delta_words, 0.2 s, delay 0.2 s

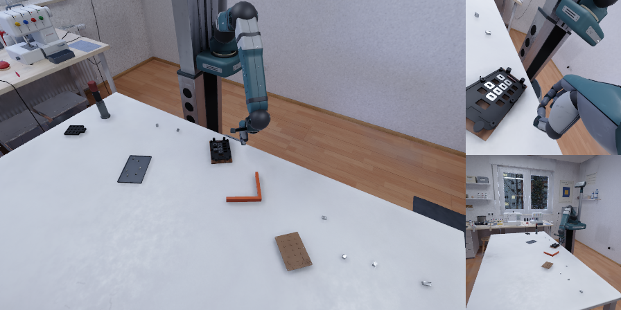R 53 730 808, -10 99 -1, -10 0 99, 0, tips 18 34 106, 19 56 108, 7 43 69. Base. Camera 780, 1 71 70, 100 -2 0

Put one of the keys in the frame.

R right 2 tipaway 0 close 1t500502499i500498500m500500500 B439500494
